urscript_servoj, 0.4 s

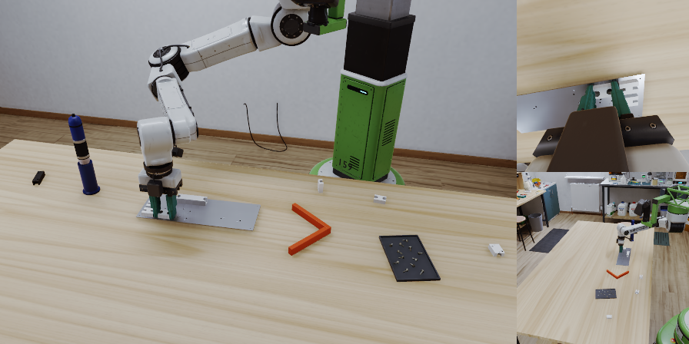R joints 46 72 -105 111 68 -84 30, 811 42 22, 0 0 -100, 62 -78 0, 31. Torso joints 379. Base. Camera 1232 904 721, -55 -64 -53, -76 65 0
servoj([0.7956, 1.2600, -1.8241, 1.9369, 1.1831, -1.4604, 0.5320])
rq_move(171)
set_torso([0.379])
set_base([0.000, 0.000, 0.0000])

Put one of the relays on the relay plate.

servoj([0.7942, 1.2570, -1.8263, 1.9326, 1.1795, -1.4556, 0.5303])
rq_move(130)
set_base([0.000, 0.000, 0.0002])
